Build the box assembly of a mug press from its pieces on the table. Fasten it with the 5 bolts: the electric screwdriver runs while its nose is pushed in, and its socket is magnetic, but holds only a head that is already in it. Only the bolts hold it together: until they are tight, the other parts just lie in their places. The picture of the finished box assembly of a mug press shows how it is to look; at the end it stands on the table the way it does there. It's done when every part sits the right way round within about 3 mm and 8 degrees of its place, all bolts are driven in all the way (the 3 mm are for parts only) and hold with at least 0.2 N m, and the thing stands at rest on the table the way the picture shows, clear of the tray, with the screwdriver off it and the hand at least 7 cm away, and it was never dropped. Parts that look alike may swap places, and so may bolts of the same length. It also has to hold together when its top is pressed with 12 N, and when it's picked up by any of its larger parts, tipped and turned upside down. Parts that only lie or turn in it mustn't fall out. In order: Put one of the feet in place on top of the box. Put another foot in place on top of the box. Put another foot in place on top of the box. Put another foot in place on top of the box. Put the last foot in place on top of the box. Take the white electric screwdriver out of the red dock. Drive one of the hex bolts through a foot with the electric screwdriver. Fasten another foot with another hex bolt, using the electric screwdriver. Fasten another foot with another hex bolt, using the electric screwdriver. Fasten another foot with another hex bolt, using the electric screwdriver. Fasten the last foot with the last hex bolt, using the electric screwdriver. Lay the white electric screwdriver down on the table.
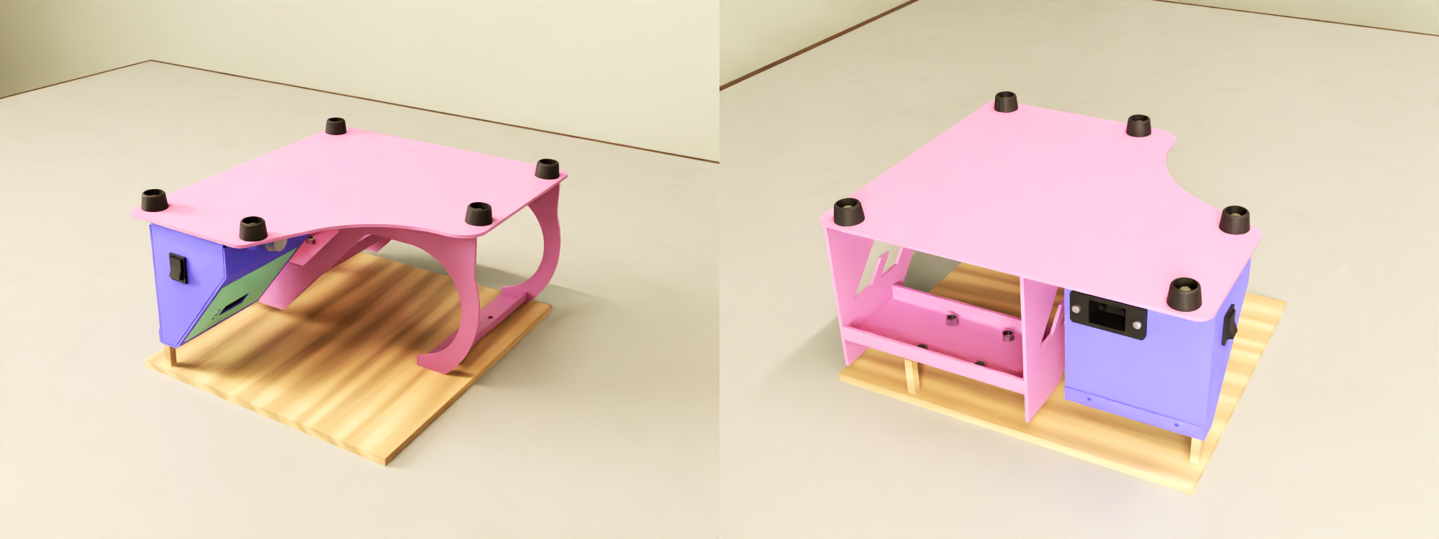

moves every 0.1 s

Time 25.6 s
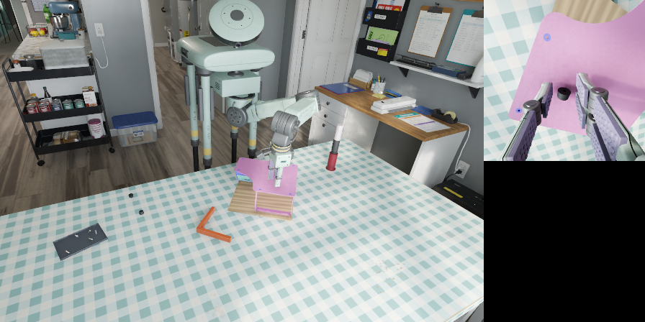C532 R536653474499599517478483596030e574605546

R506499500500508536500
R505500501498507535500e517533511
R505500501497506532500
R505499501498505525500
R503500501499503517500
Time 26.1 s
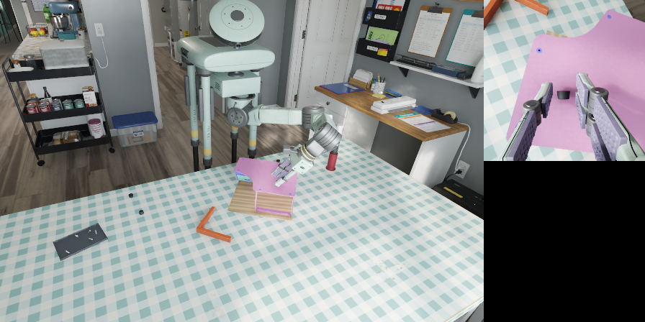C532 R540653475444580520504478598030e583623550

R501500501499502510500
hold
hold
hold
hold
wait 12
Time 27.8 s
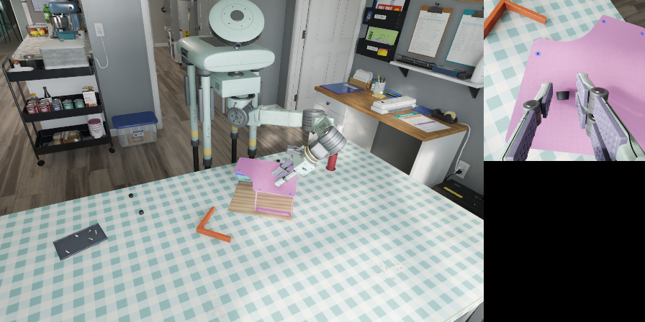C532 R540653475440577521507479598030e583627550

R500502500500496500500
R500504500500492500500
R501504500500491500500
R501503500500493500500
R501502500500496500500
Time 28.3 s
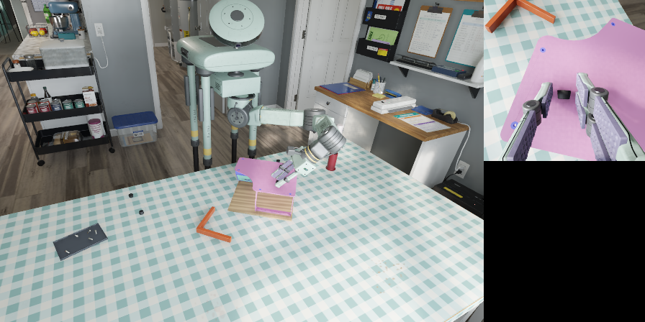C532 R540655475438577514496479598030e585627554

hold
R500500500
R500500500500500500481
hold
R500500500
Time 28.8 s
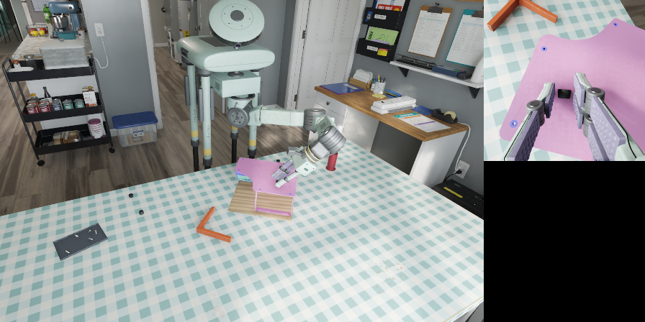C532 R540655475438577513494479598024e586628555

hold
hold
hold
R500500500500500500492
hold
hold
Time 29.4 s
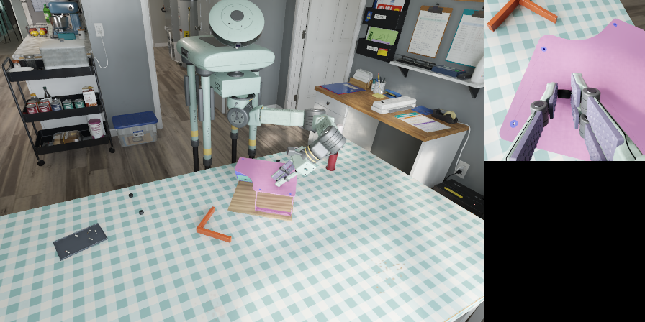C532 R540655475438577513494479598017e586628555

hold
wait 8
R499498500500500497500
R499496500499501493500
R498495501499502484500e494472499
R497497501499503474500
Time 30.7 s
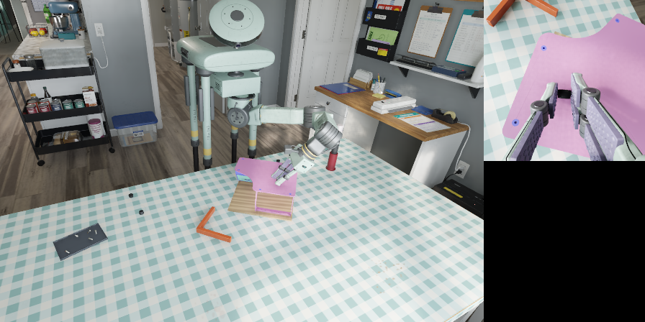C532 R540654475448584513493481598017e585622554

R495498501499504467500
R495500500499505465500
R495500500500505465500
R495500500500505467500e476467482
R496501500500504471500e481484480
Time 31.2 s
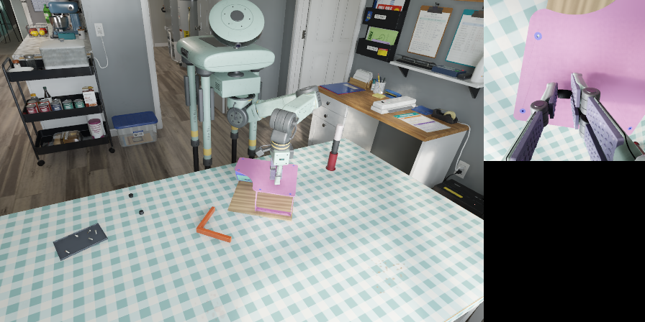C532 R537653475508599511493489599017e573600548

R497502500500503477500
R498505500501502485500
R498505500501501493500
R499505501500501498500
hold
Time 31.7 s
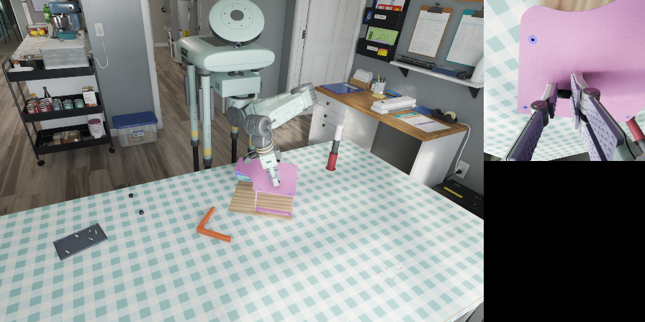C532 R536655475532594510494491599017e568597543

R500501500500500500500
R500501500
hold
R500501500500500500515
R500501500500500500513
